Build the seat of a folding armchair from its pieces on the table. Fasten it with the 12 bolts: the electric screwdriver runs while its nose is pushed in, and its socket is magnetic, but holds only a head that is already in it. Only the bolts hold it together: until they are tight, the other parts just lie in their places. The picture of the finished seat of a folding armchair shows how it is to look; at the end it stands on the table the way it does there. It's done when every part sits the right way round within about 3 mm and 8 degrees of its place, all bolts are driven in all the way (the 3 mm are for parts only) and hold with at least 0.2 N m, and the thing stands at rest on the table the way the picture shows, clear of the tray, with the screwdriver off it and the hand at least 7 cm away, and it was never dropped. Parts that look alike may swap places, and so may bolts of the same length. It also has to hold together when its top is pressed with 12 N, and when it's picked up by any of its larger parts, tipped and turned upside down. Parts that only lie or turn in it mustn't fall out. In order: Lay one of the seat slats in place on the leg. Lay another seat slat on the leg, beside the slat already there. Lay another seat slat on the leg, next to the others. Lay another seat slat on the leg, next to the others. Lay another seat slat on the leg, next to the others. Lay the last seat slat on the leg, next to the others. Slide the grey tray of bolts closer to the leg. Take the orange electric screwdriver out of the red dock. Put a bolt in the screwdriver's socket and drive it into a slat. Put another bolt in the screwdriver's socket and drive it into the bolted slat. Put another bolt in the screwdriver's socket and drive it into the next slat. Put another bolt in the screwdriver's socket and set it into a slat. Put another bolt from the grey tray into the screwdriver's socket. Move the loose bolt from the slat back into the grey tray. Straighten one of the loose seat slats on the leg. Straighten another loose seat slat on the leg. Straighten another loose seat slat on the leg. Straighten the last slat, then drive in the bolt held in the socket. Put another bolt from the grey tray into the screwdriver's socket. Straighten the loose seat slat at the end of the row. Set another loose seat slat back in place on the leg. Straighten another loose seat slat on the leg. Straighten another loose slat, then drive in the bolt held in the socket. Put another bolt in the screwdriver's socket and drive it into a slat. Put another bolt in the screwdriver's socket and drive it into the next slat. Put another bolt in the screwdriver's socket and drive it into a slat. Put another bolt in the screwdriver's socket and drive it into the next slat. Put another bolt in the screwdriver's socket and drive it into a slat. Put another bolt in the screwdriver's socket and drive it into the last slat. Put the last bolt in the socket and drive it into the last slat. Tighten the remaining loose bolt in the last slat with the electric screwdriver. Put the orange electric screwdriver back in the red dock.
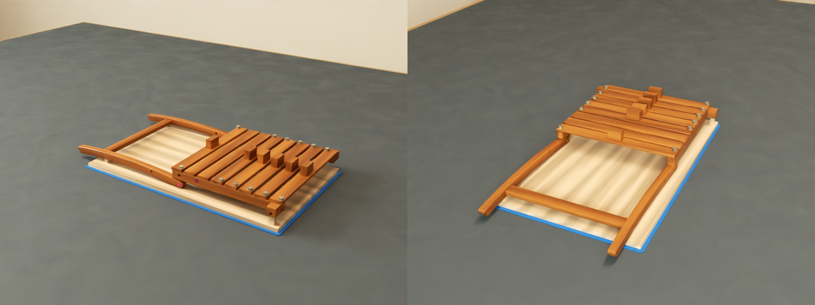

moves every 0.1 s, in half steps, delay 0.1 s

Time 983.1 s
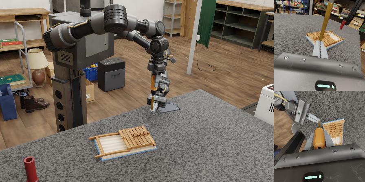C527 R531638558497600499536500407032e480549532 L530680557466516408406500535002e550632675

R500510502
R498510500
L498492498494500501500
L498490498485500505500
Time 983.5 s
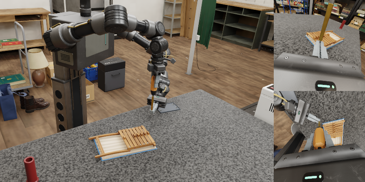C527 R530639558497600499536500407032e480550532 L530680558466516407406500535002e550633675

R500504500 L498490498479500508500
L500492498477500510500
L500492498479500508500
hold
